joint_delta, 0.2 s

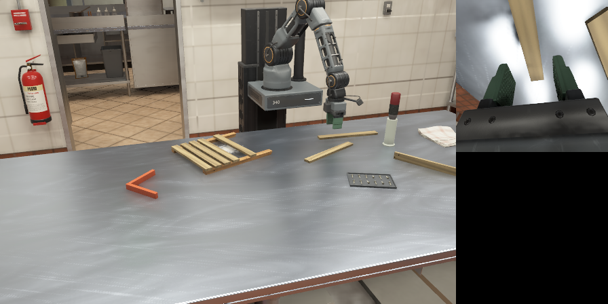R joints -15 38 113 -1 30 110, 463 110 63, 1 0 -100, 100 -7 1, 54. Torso joints 496. Base. Camera 1923 -716 638, -89 22 -40, 25 97 -2

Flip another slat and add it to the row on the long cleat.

R439519454500527562504 B500500500
